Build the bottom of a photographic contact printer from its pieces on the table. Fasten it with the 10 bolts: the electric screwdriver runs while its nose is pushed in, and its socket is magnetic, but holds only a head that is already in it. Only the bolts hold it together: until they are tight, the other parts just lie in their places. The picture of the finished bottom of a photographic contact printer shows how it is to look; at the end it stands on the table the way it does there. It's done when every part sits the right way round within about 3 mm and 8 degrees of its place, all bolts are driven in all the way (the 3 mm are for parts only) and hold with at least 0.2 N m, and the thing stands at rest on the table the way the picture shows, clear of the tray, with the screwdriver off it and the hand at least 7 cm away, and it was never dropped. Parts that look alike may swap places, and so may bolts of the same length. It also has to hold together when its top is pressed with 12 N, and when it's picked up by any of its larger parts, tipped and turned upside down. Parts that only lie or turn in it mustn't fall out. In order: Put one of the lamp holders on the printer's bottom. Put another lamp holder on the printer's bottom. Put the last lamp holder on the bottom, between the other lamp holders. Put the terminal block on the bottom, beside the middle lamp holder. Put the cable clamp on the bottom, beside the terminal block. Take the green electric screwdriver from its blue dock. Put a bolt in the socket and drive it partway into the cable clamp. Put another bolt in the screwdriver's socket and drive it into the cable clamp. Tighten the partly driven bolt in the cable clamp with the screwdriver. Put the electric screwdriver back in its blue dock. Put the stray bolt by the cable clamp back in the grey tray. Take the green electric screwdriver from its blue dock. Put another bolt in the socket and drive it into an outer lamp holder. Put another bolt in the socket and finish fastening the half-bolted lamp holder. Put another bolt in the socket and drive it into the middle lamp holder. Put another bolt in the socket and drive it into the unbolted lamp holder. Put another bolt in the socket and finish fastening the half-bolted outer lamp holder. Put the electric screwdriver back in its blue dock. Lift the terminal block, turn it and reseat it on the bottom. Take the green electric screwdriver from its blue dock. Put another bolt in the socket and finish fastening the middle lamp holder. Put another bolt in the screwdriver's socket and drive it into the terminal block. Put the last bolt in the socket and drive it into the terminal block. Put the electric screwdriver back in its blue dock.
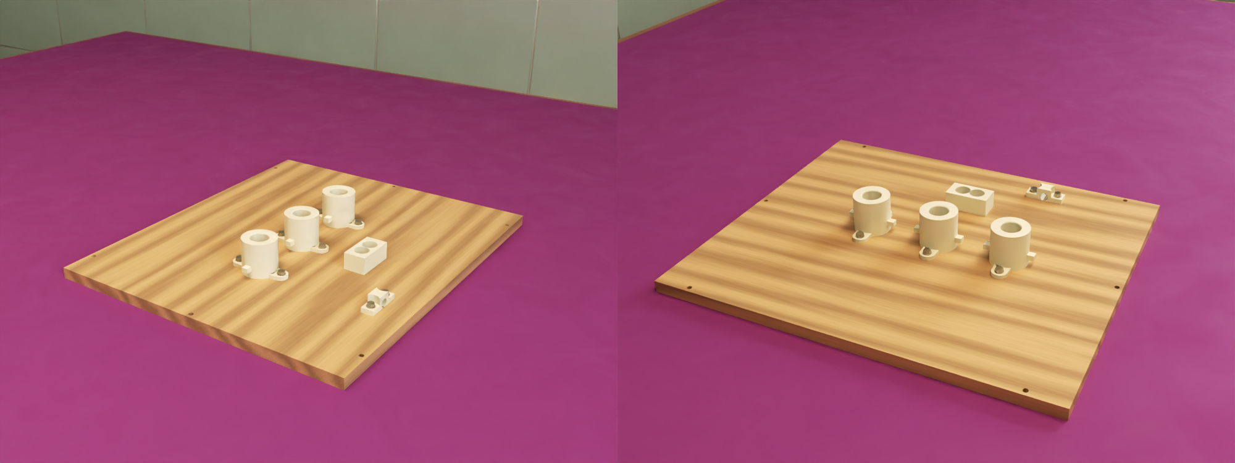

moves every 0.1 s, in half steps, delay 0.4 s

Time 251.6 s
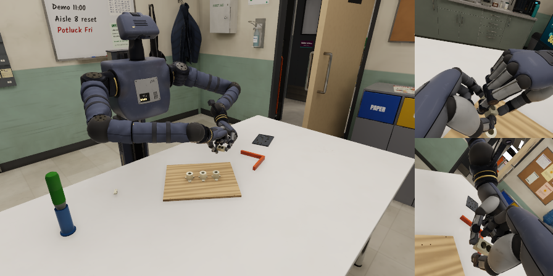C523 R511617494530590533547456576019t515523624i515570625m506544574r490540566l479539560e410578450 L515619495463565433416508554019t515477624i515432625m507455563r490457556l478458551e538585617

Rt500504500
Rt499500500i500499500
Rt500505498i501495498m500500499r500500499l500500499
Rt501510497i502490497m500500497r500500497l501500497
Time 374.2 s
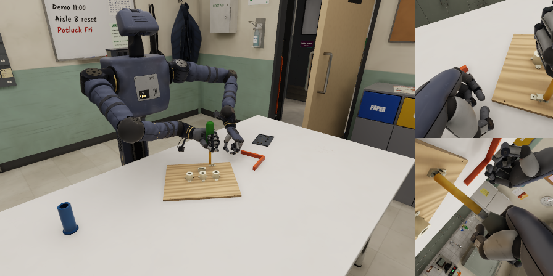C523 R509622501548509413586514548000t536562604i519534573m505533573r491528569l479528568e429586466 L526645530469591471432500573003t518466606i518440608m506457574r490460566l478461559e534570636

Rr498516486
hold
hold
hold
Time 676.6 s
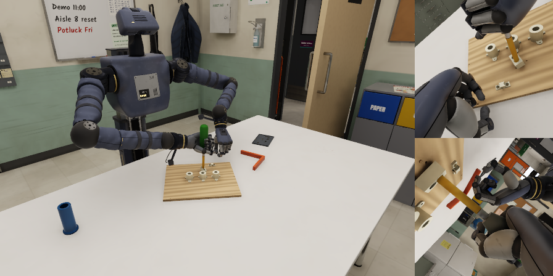C523 R509622496591512460539513591000t537565602i519535573m505533573r491528569l479528568e396582448 L512645526484599494468501595004t518467606i518439608m506456574r490460566l479461559e535580628

hold
hold
hold
hold
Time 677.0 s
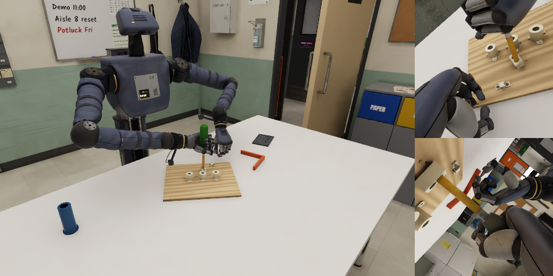C523 R509621496591512460539513591000t537565602i519535573m505533573r491528569l479528568e396582448 L512645526484599494468501595004t518467606i518439608m506456574r490460566l479461559e535580628

hold
hold
hold
hold
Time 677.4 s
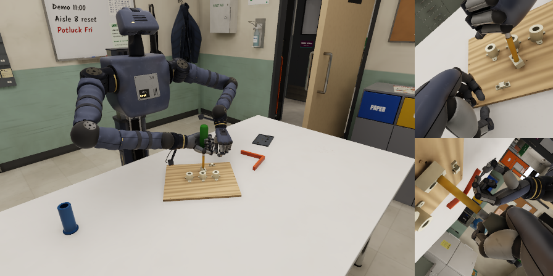C523 R509621496591512460539513591000t537565602i519535573m505533573r491528569l479528568e396582448 L512645526484599494468501595004t518467606i518439608m506456574r490460566l479461559e535580628

Rl498513478
Rr499514482
hold
hold
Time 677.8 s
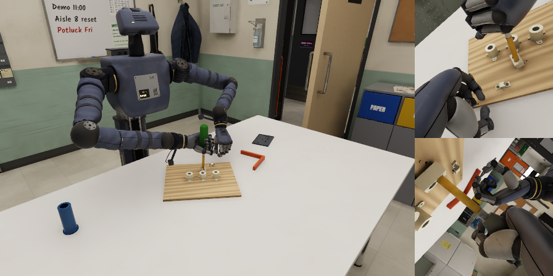C523 R509622496591513460539513591000t537565602i519535573m505533573r491528569l479528568e396582448 L512645526484599494468501595004t518467606i518439608m506456574r490460566l479461559e535580628

hold
Rm500509484
Rl499513478
Rr498514481
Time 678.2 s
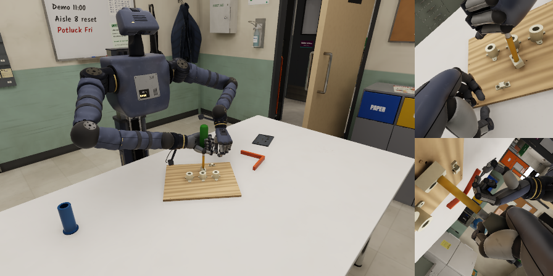C523 R509622496591512460539513591000t537565602i519535573m505533573r492529569l479528568e396582448 L512645526484599494468501595004t518467606i518439608m506456574r490460566l479461559e535580628

hold
hold
hold
hold
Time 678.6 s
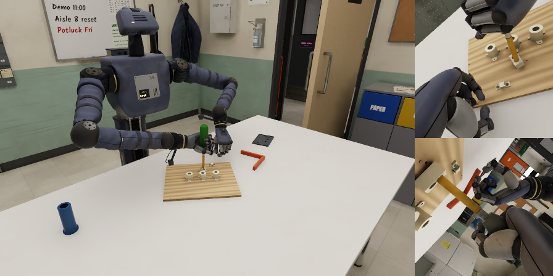C523 R509621496591512460539513591000t537565602i519535573m505533573r492529569l479528568e396582448 L512645526484599494468501595004t518467606i518439608m506456574r490460566l479461559e535580628

hold
hold
hold
hold
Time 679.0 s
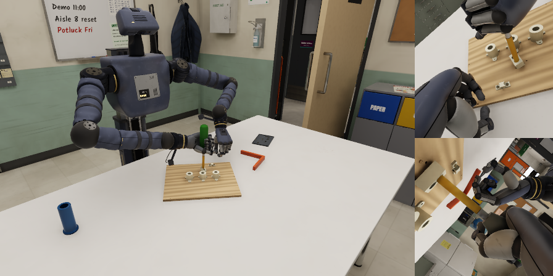C523 R509622496591512460539513591000t537565602i519535573m505533573r491529569l479528568e396582448 L512645526484599494468501595004t518467606i518439608m506456574r490460566l479461559e535580628

hold
hold
hold
hold
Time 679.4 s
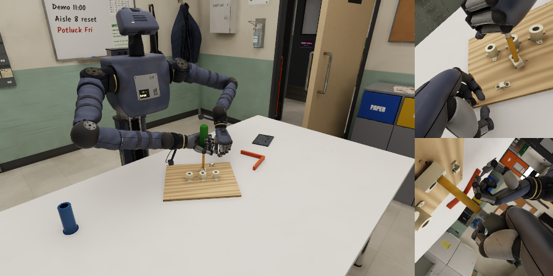C523 R509621496591512460539513591000t537565602i519535573m505533573r491529569l479528568e396582448 L512645526484599494468501595004t518467606i518439608m506456574r490460566l479461559e535580628

hold
hold
hold
hold
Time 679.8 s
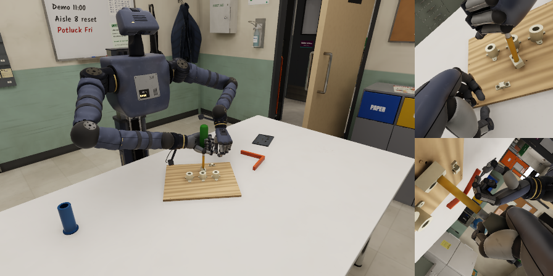C523 R509621496591512460539513591000t537565602i519535573m505533573r491529569l479528568e396582448 L512645526484599494468501595004t518467606i518439608m506456574r490460566l479461559e535580628

hold
Rt498504498
hold
R501496502
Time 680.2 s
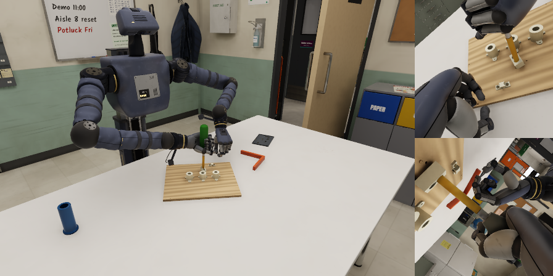C523 R509622496591512460539513591000t537565602i519535573m505533573r491529569l479528568e396582448 L512645526484599494468501595004t518467606i518439608m506456574r490460566l479461559e535580628

hold
R500496500l498513478
hold
R498496501
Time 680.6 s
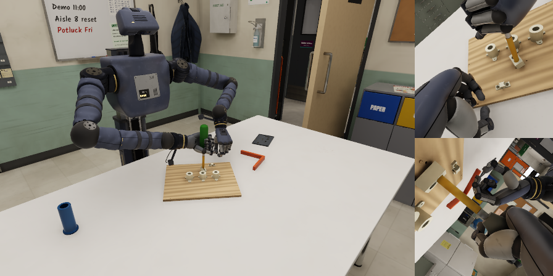C523 R509621496591512460539513591000t537565602i519535573m505533572r491529569l479528568e396582448 L512645526484599494468501595004t518467606i518439608m506456574r490460566l479461559e535580628

R498496501t497505498
hold
R500496500
Rt497505497
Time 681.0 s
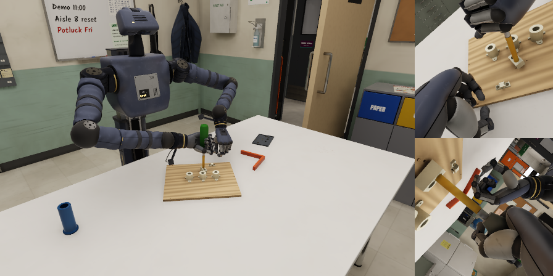C523 R509621496591512460539513591000t537565602i519535573m505533573r491529569l479528568e396582448 L512645526484599494468500595004t518467606i518439608m506456574r490460566l479461559e535580628

R498496501l499513478
hold
hold
hold
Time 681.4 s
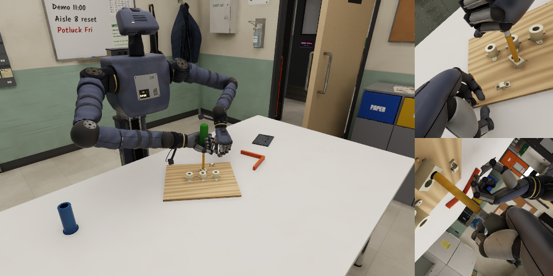C523 R509620496591512460539513591000t537565602i519535573m505533573r491529569l479528568e396582448 L512645526484599494468500595004t518467606i518439608m506456574r490460566l479461559e535580628

hold
hold
Rm500509483
hold
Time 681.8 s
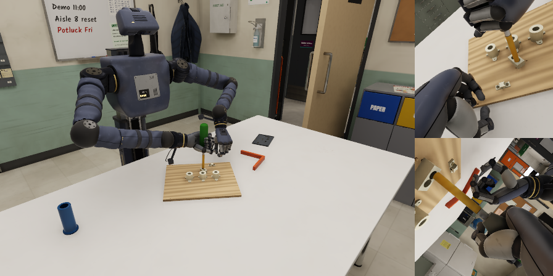C523 R509620496591512460539513591000t537565602i519535573m505533573r491529569l479528568e396581448 L512645526484599494468501595004t518467606i518439608m506456574r490460566l479461559e535580628

hold
hold
Rt497505497
Ri503510482
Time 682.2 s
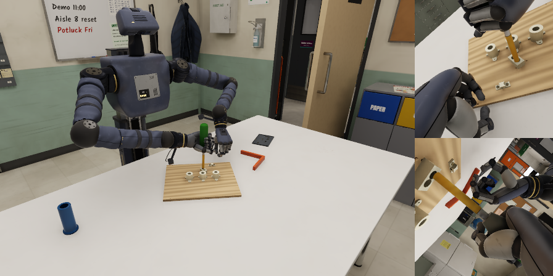C523 R509620496591512460539513591000t537565602i519535573m506533572r491529569l479528568e396581448 L512645526484599494468500595004t518467606i518439608m506456574r490460566l479461559e535580628

hold
hold
hold
hold
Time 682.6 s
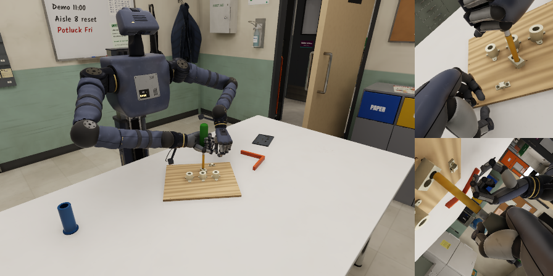C523 R509620496591512460539513591000t537565602i519535573m506533572r491529569l479528568e396581448 L512645526484599494468500595004t518467606i518439608m506456574r490460566l479461559e535580628

hold
hold
hold
hold
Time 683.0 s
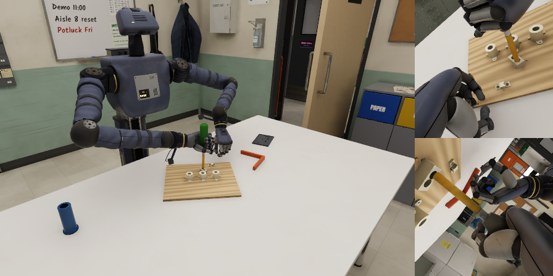C523 R509620496591512460539513591000t537565602i520535573m506533572r491529569l479528568e396581448 L512645526484599494468500595004t518467606i518439608m506456574r490460566l479461559e535580628

hold
hold
hold
hold
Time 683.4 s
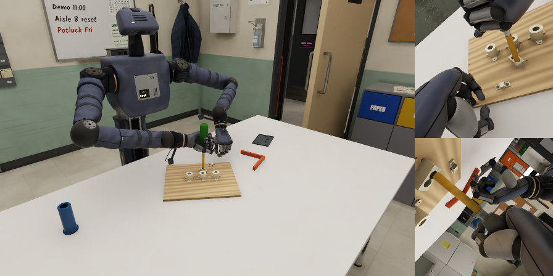C523 R509620496591512460539513591000t537565602i520535573m506533572r491529569l479528568e396581448 L512645526484599494468500595004t518467606i518439608m506456574r490460566l479461559e535580628

hold
hold
hold
hold
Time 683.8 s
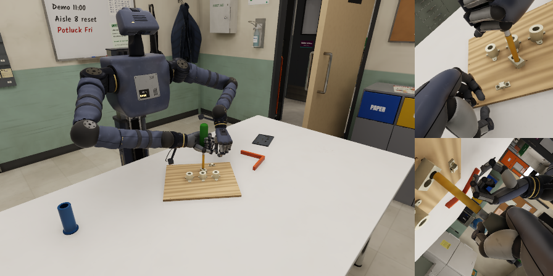C523 R509620496591512460539513591000t537565602i520535573m506533572r491529569l479528568e396581448 L512645526484599494468500595004t518467606i518439608m506456574r490460566l479461559e535580628

Rt498505497
hold
hold
Ri502511482m500510484
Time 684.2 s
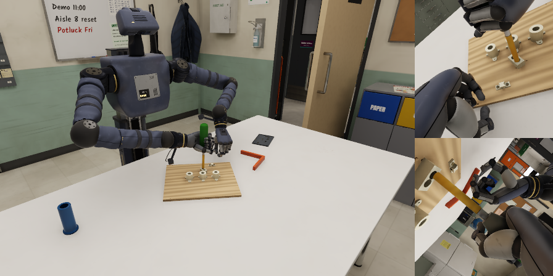C523 R509620496591512460539513591000t537565602i520535573m506533572r491529569l479528568e396581448 L512645526484599494468501595004t518467606i518439608m506456574r490460566l479461559e535580628

hold
hold
hold
hold
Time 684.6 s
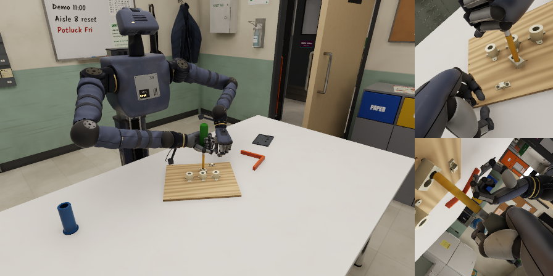C523 R509620496591512460539513591000t537565602i520535573m506533572r491529569l479528568e396581448 L512645526484599494468500595004t518467606i518439608m506456574r490460566l479461559e535580628

hold
Rl498513478
hold
R500496500t497504497
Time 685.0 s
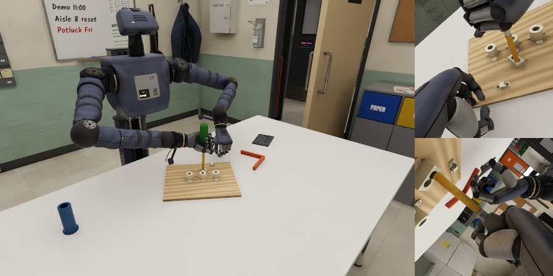C523 R509620496591512460539513591000t537565602i520535573m506533573r491529569l479528568e396581448 L512645526484599494468500595004t518467606i518439608m506456574r490460566l479461559e535580628

R500492500
R500486500500500500500
R498482501497500499500t497504498
R496474505496500497500
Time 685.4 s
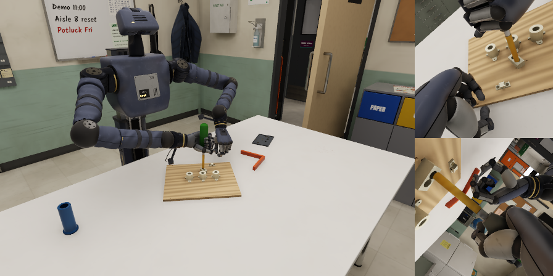C523 R509620496591512460539513591000t537565602i520535573m506533573r491529569l479528568e396581448 L512645526484599494468500595004t518467606i518439608m506456574r490460566l479461559e535580628

R495472507496500497500
R496476505496500497500
R497482504497500499500l499513478
R498492501498500501500
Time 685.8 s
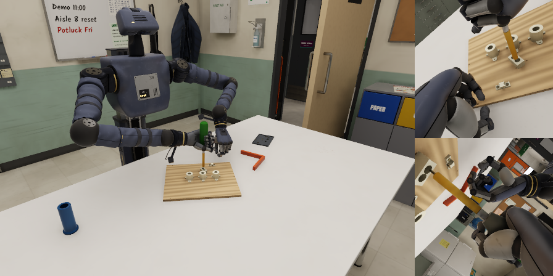C523 R509617496591511460539514591000t537566601i520535573m506533573r491529569l479528568e397580447 L512645526484599494468500595004t518467606i518439608m506456574r490460566l479461559e535580628

Rt497504499
hold
hold
hold
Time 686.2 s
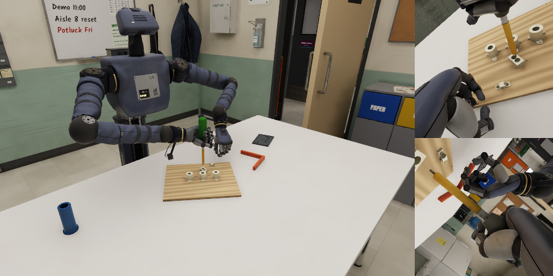C523 R508613497591508459539515591000t537566601i520535573m506533573r491529569l479528568e397577447 L512645526484599494468501595004t518467606i518439608m506456574r490460566l479461559e535580628

hold
hold
Rt497505497
hold
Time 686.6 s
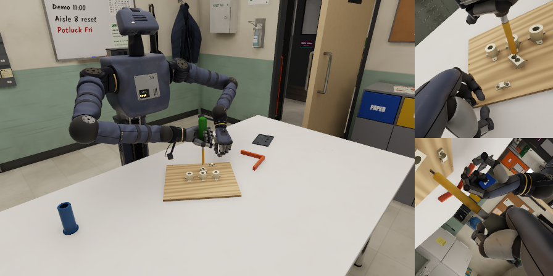C523 R508613497591508460539515591000t537565602i519535573m506533573r491529569l479528568e397577447 L512645526484599494468500595004t518467606i518439608m506456574r490460566l479461559e535580628

Rm499509483
hold
hold
hold
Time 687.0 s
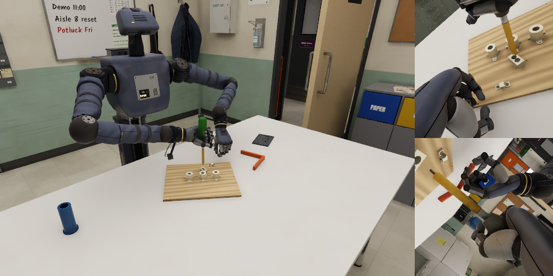C523 R508613497591508460539515591000t537565602i519535573m506533573r491529569l479528568e397577447 L512645526484599494468500595004t518467606i518439608m506456574r490460566l479461559e535580628

hold
hold
hold
hold
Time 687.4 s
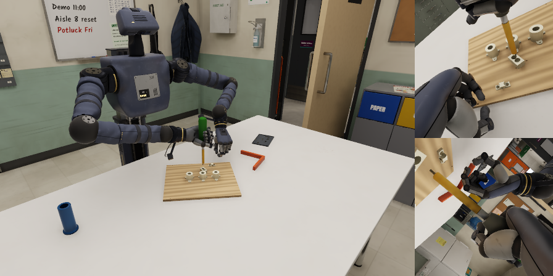C523 R508613497591508460539515591000t537565602i519535573m505533572r491529569l479528568e397577447 L512645526484599494468500595004t518467606i518439608m506456574r490460566l479461559e535580628

Rm500509484
hold
Rt497505497
Rl498513478
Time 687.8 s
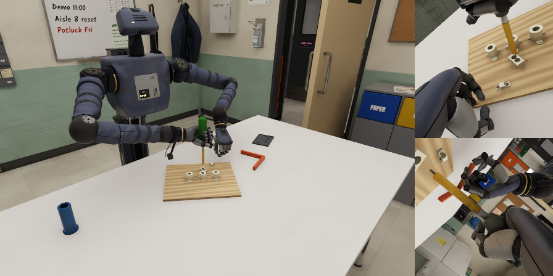C523 R508613497591508460539515591000t536565602i519535573m505533572r491529569l479528568e397577447 L512645526484599494468500595004t518467606i518439608m506456574r490460566l479461559e535580628

hold
hold
Rt498505497
hold
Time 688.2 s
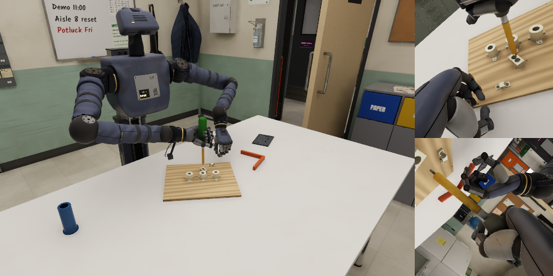C523 R508613497591508460539515591000t536565602i519535573m505533572r491529569l479528568e397577447 L512645526484599494468500595004t518467606i518439608m506456574r490460566l479461559e535580628

hold
Rl499513478
hold
hold
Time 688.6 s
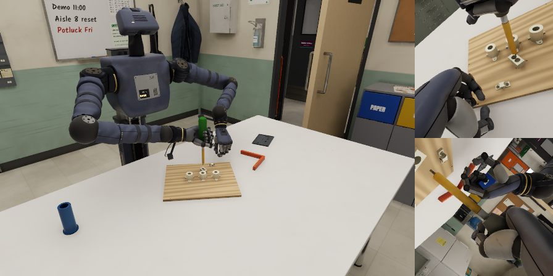C523 R508613497591508460539515591000t537565602i519535573m505533573r491529569l479528568e397577447 L512645526484599494468500595004t518467606i518439608m506456574r490460566l479461559e535580628

hold
hold
Rt497505497
hold
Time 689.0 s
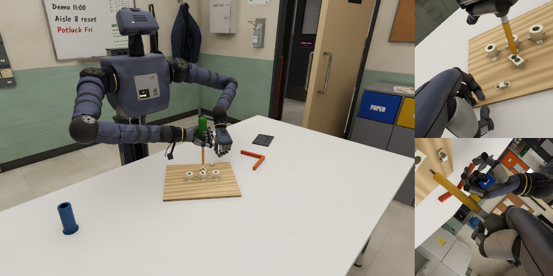C523 R508613497591508460539515591000t537565602i519535573m505533572r491529569l479528568e397577447 L512645526484599494468500595004t518467606i518439608m506456574r490460566l479461559e535580628

hold
Rm500509483
hold
hold
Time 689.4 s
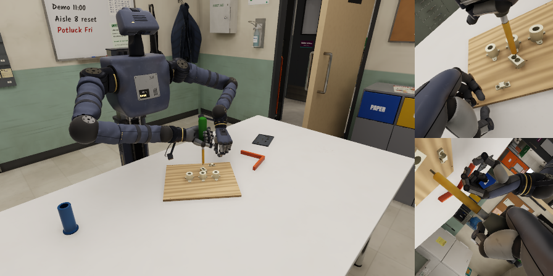C523 R508613497591508460539515591000t537565602i519535573m505533572r491529569l479528568e397577447 L512645526484599494468500595004t518467606i518439608m506456574r490460566l479461559e535580628

hold
hold
hold
hold
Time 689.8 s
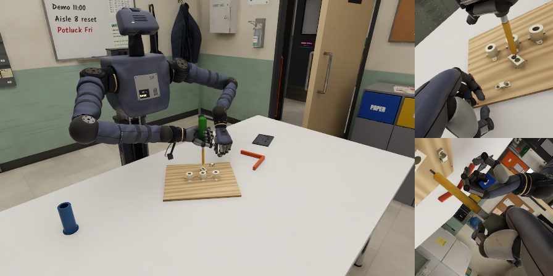C523 R508613497591508460539515591000t537565601i519535573m505533572r491529569l479528568e397577447 L512645526484599494468500595004t518467606i518439608m506456574r490460566l479461559e535580628

hold
hold
hold
hold
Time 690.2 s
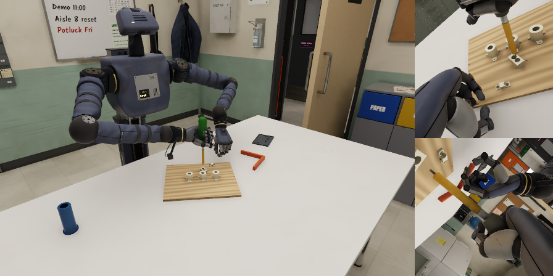C523 R508613497591508460539515591000t537565601i519535573m505533572r491529569l479528568e397577447 L512645526484599494468501595004t518467606i518439608m506456574r490460566l479461559e535580628

hold
hold
Rt497504498
hold
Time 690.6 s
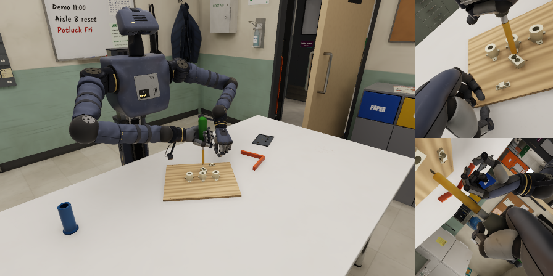C523 R508613497591508460539515591000t537565601i519535573m505533572r491529569l479528568e397577447 L512645526484599494468500595004t518467606i518439608m506456574r490460566l479461559e535580628

hold
R500496500
R502490499503502501500 L509496504499496503500
R505482497505502502500 L522492507497490508500
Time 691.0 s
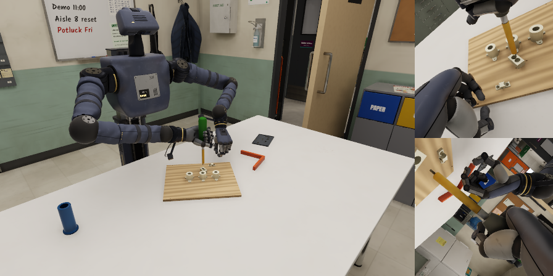C523 R508613497591508460539515591000t536565601i519535573m505533572r491529569l479528568e397577447 L512645526484599494468500595004t518467606i518439608m506456574r490460566l479461559e535580628

R515470490511506503500r499514480e515470494 L538486512497480515500
R527458479519510506500 L551480516495472521500e498466530
R542450467531516507500 L569474520491464527500
R552444457540522508500m500510484 L582468523489458531500
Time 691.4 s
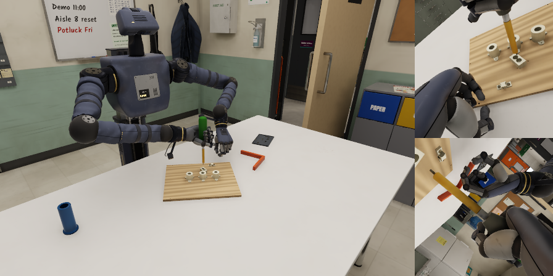C523 R508612496591508459540514591000t536565602i519535573m505533572r491529569l479528568e397577447 L513645527483598493466500594004t518467606i518439608m506456574r490460566l479461559e535580629

R555450454546526510500 L584468526490456532500
R553458454550528510500t498504498 L582466527490456532500
R548472462554530508500r498514481e531484508 L573470523491460530500
R543480466553532506500 L562474520493466526500
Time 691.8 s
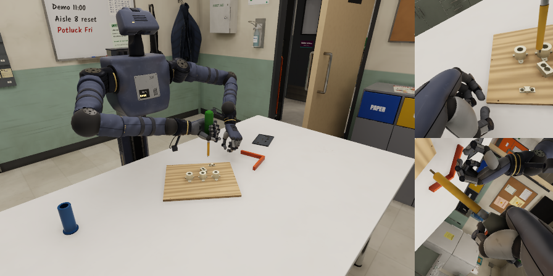C523 R515604491586519453548500588000t536565602i519535573m505533572r492528569l479528568e400571446 L525640530469594483446497584004t518467606i518439608m506456574r490460566l479461559e534573635

R535492475554532504500 L544482515496476518500
R526504484554532504500 L528490510497484511500
R517518498555534501500 L513494504498492505500
R513526507554534499500
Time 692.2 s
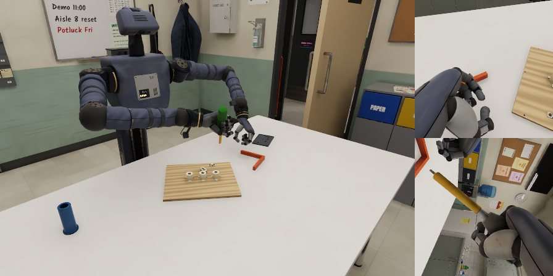C523 R526597481574542448565473571000t537565602i519535573m506533572r491528569l479528568e407566447 L541633534456583466425488565004t518467606i518439608m506456574r490460566l479461559e531566642

R507538521551534498500e523564531
R503544532550536497500
R500546538545532495500
R497542538536528495500
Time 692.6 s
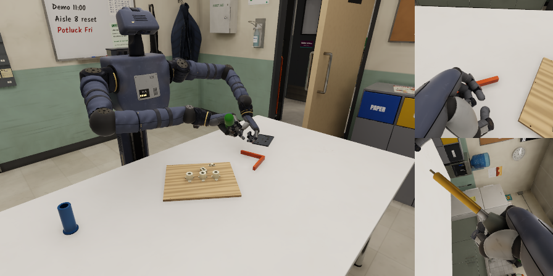C523 R531600479561564453579452537000t537565602i519535573m506533572r491528569l479528568e412572451 L546631536454579459420483557004t518467606i518439608m506456574r490460566l479461559e531564644

R498532530526522498500t497505498e515540533
R499522523518514500500
R499510512509506500500
hold
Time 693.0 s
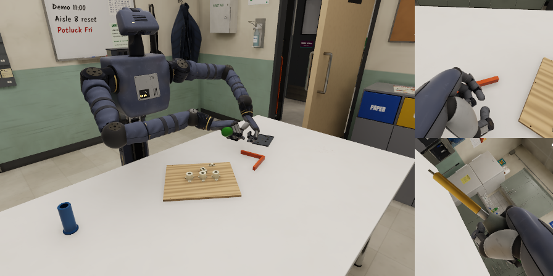C523 R531610486553577464582443499000t537565602i519535573m506533572r491528569l479528568e417588459 L546631536454579460420483557004t518467606i518439608m506456574r490460566l479461559e531564644

R498496501500500500500t497505497
Rl498513478
hold
R499498503
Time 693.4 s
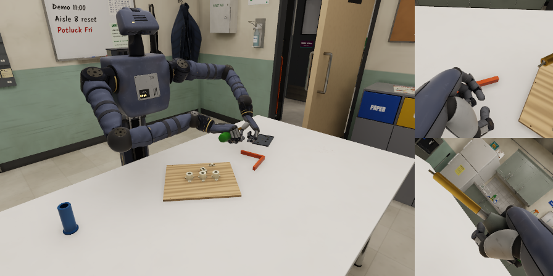C523 R531615490551580469581443485000t537565602i519535573m506533572r491528569l479528568e419594464 L546631536454579460420483557004t518467606i518439608m506456574r490460566l479461559e531564644

hold
hold
hold
Rt497505497
